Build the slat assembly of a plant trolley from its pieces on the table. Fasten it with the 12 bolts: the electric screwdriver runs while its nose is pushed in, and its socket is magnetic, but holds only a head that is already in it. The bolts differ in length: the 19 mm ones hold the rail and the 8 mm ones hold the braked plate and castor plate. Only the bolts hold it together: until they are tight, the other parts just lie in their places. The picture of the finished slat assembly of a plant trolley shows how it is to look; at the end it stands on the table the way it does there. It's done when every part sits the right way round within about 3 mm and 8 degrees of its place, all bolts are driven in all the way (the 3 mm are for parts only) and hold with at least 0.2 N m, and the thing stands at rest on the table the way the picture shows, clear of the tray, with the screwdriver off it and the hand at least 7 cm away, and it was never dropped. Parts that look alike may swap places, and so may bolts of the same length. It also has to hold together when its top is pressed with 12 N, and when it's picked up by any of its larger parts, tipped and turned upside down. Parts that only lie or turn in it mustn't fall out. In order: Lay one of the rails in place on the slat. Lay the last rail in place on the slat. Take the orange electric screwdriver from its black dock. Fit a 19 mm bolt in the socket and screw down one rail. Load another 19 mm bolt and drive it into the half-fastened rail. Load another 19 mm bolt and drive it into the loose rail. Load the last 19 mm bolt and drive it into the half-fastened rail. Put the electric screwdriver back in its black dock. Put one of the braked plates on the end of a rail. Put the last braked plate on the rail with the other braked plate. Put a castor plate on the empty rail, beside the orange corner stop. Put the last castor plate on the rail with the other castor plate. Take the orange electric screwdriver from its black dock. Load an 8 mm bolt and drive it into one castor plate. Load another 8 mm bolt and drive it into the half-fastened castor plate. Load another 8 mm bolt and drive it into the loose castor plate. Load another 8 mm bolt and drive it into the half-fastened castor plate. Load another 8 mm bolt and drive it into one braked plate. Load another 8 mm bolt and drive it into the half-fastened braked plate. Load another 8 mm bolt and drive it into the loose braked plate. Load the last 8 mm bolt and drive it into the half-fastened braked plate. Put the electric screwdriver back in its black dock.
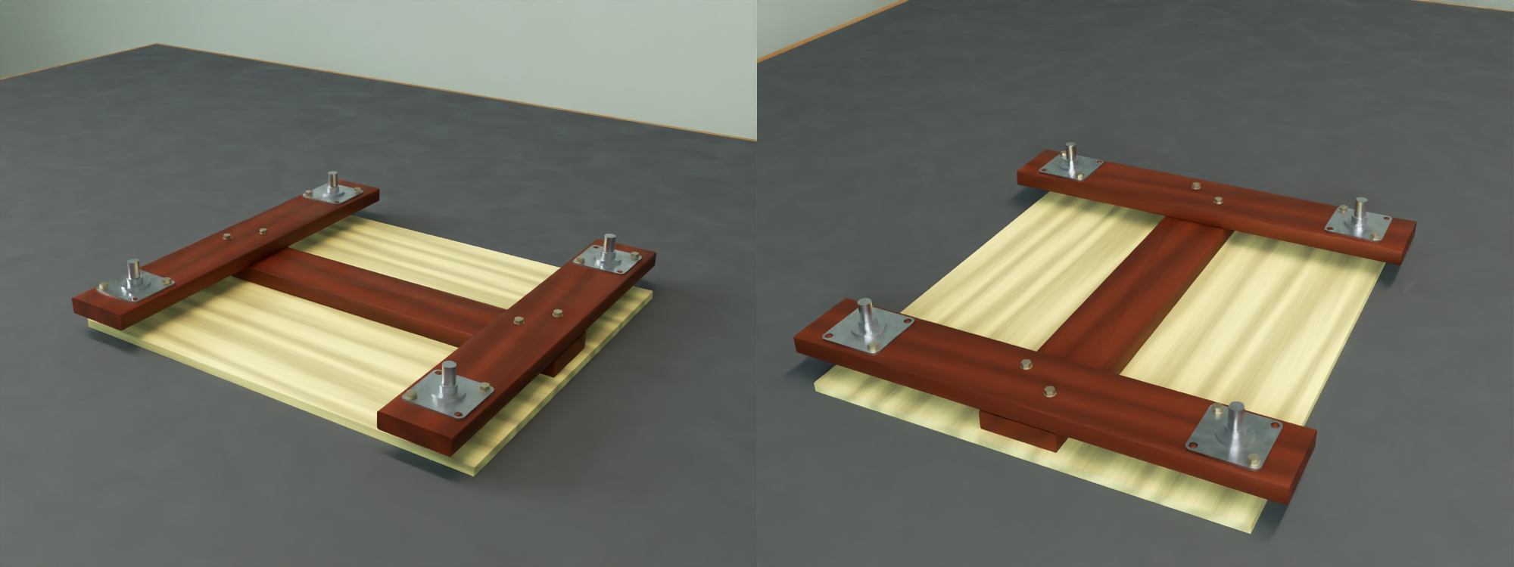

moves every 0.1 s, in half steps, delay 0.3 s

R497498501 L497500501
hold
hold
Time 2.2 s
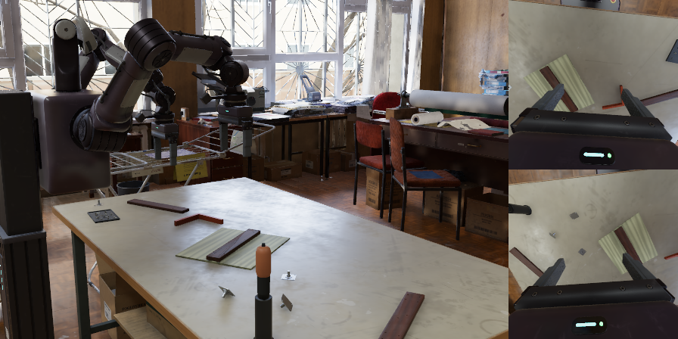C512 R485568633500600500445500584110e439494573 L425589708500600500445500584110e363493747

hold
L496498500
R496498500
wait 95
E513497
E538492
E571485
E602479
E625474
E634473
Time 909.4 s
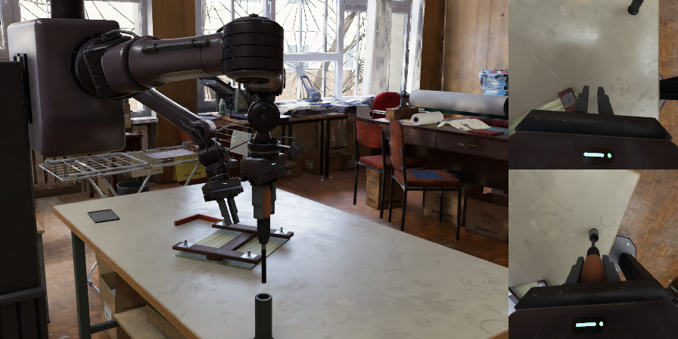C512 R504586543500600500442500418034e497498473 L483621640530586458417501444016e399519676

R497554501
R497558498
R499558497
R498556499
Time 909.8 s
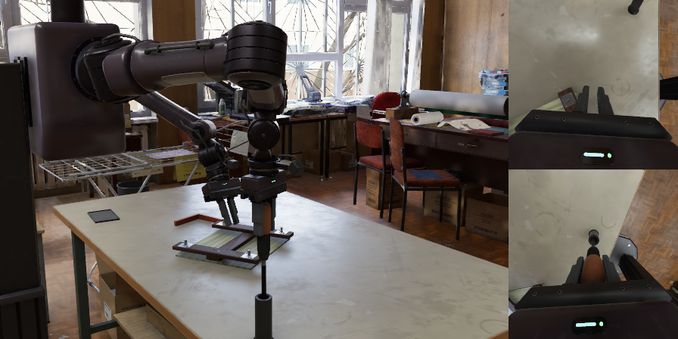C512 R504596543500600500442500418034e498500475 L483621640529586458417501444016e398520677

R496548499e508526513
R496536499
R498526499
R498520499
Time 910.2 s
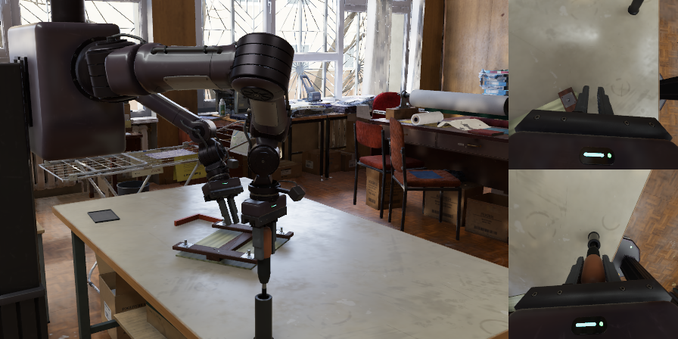C512 R504610543500600499442500418034e501504479 L483621640530586458417501444016e398520677

R498514499
R496508499
R497502501
hold
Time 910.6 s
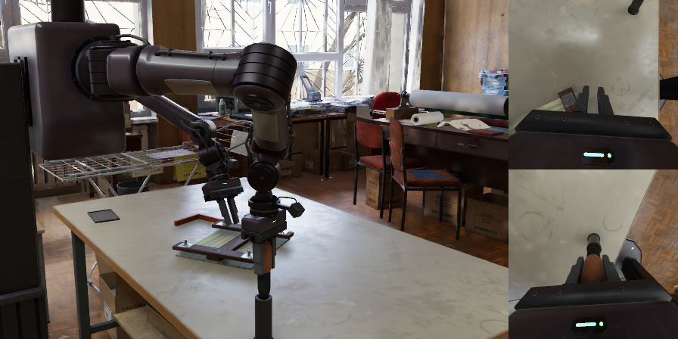C512 R504618543500600500442500418034e501508480 L483621640530586458417501444016e398520677

hold
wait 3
R499498502503500499536
hold
hold
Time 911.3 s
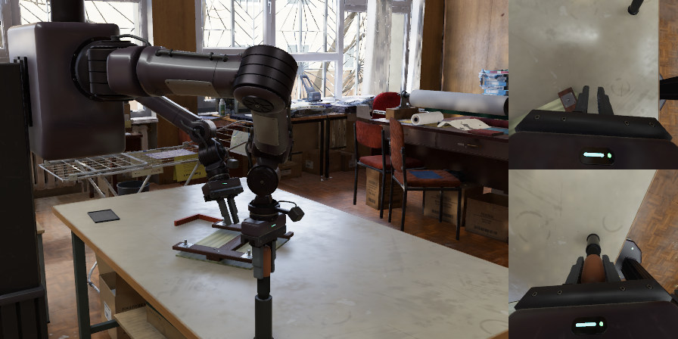C512 R504619543500600499442499418034e502509481 L483621640529586458417501444016e398520676

hold
hold
hold
hold
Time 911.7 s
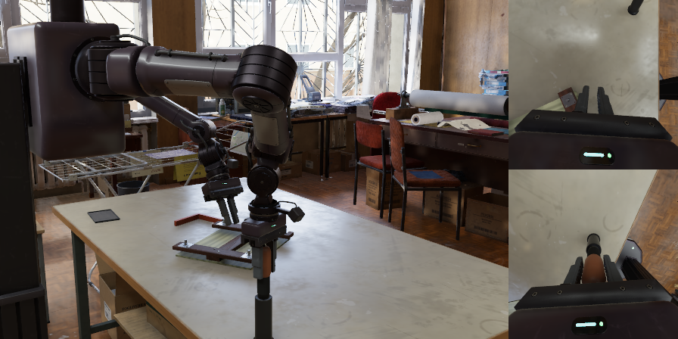C512 R504619543500600500442500418046e501509481 L483621640530586458417501444016e398520676

hold
hold
hold
hold
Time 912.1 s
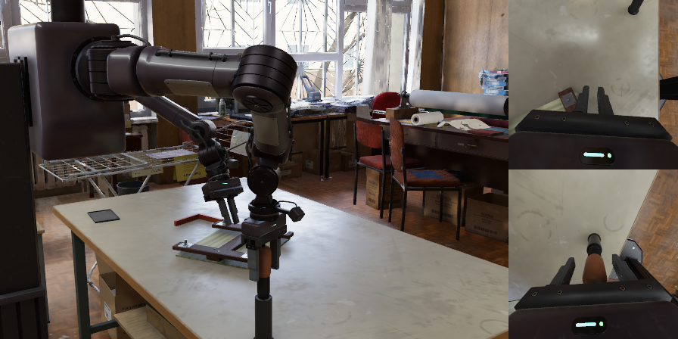C512 R504619543500600500442501418070e501509480 L483621640529586458417501444016e398520676

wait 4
R496490499
R496478499
R497456501
R497436501
R494428501
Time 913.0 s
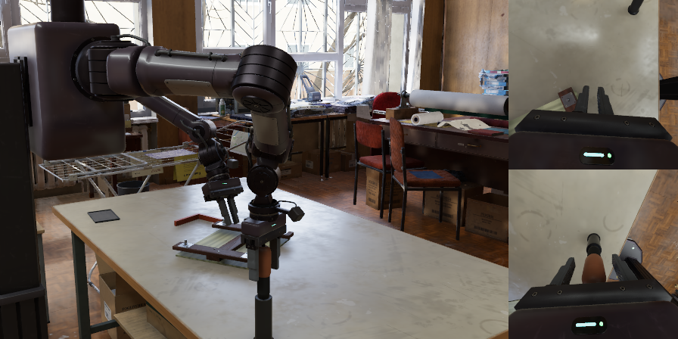C512 R504619543500600500442500418070e501509480 L483621640529586458417501444016e398520677

R496428499
R498444499
R498464499
R498482499
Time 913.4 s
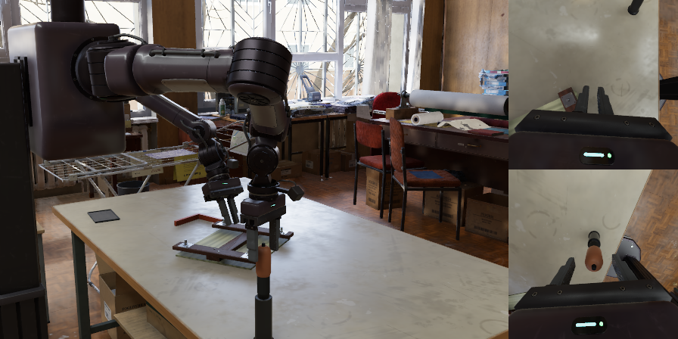C512 R503606543500600501442501418070e499505476 L483621640530586458417501444016e398520676

hold
hold
hold
hold
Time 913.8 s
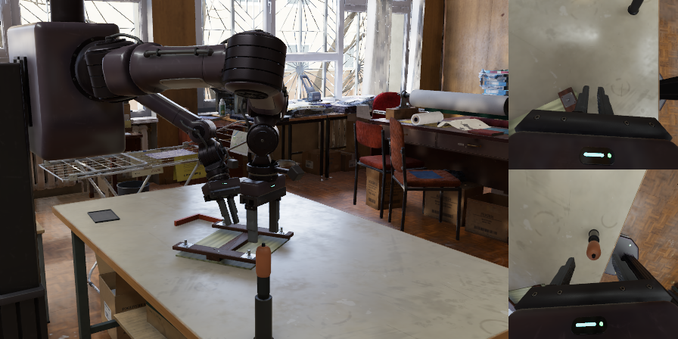C512 R503597543500600501442501418070e498503474 L483621640530586458417501444016e398520676

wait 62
L497498501500500500540
L491496506500500500540
L483490515500500500540
L466484533500500500540
L451476552500500500540
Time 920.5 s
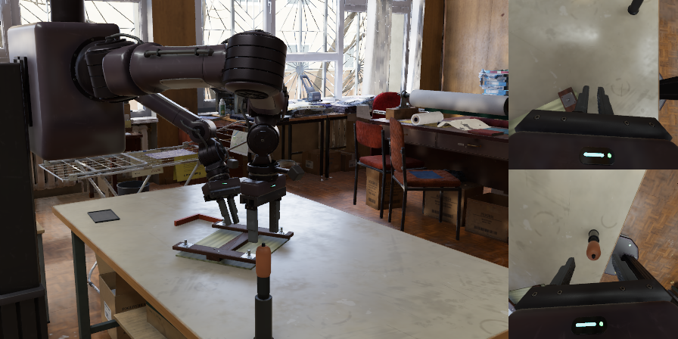C512 R503597543500600500442500418070e498503474 L483621640529586458417501444016e398520676

L439472563500500500529
L431470567
L428468570
L428466570
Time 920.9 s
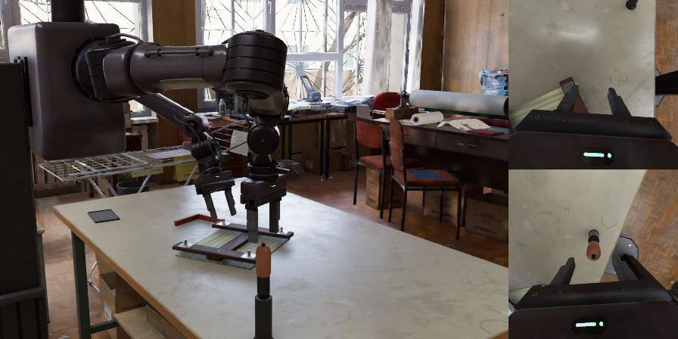C512 R504597543500600500442500418070e498503474 L475617649530586458417501444063e391517679

L430464569
L432464570
L432466570
L433470568
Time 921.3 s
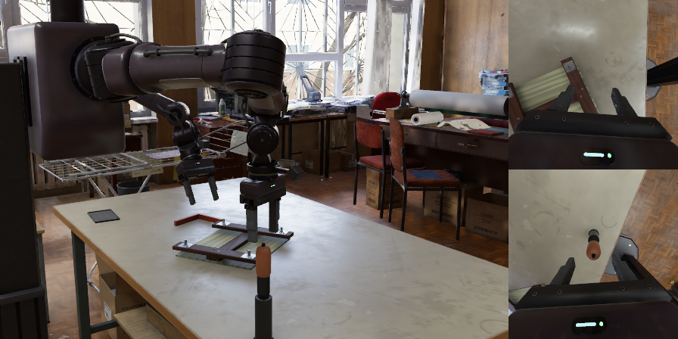C512 R503597543500600500442501418070e498503474 L459610665530586458417501444071e375511682

L439472563
L445474557
L457478543
L471484526500500500500
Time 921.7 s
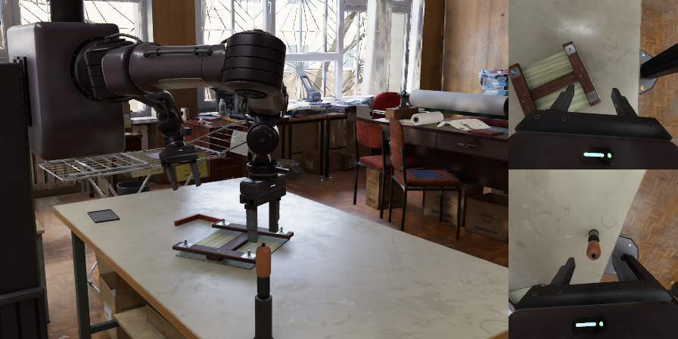C512 R503597543500600500442500418070e498503474 L444603681530586458417501444071e362507682

L483490511
hold
hold
hold
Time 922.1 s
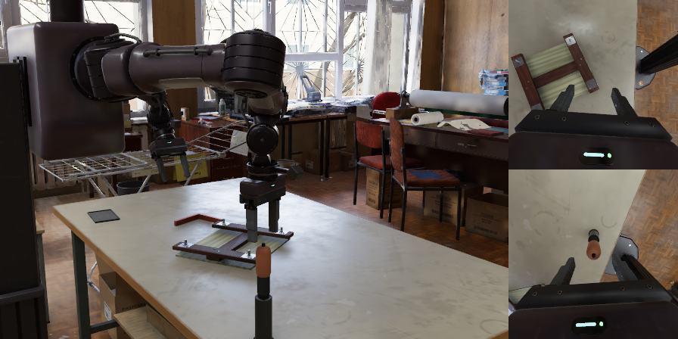C512 R503597543500600500442500418070e498503474 L436599689530586458417501444071e357506681

hold
hold
hold
hold
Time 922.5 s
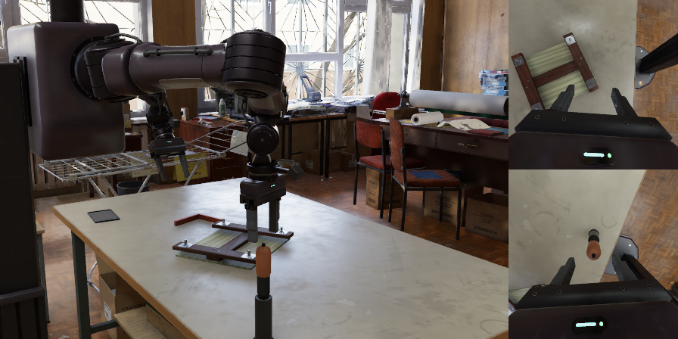C512 R503597543500600500442500418070e498503474 L436598689530586458417501444071e356506681

hold
hold
hold
hold
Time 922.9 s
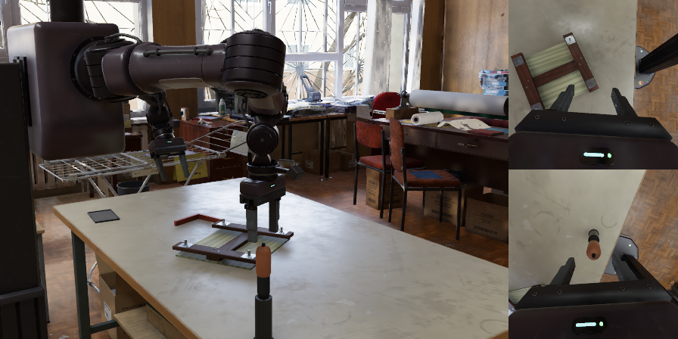C512 R503597543500600500442500418070e498503474 L436598689530586458417501444071e356506681

hold
hold
hold
hold
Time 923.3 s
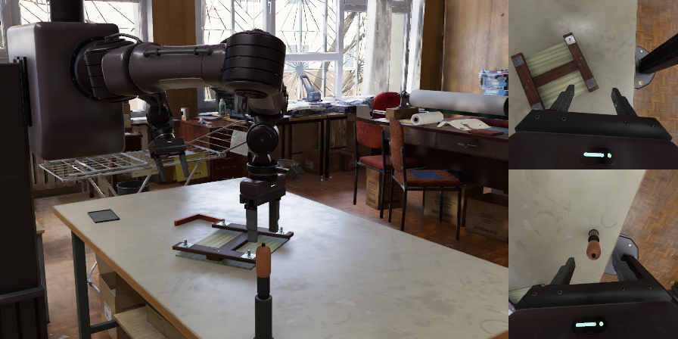C512 R503597543500600500442500418070e498503474 L436598689530586458417501444071e356506681

done
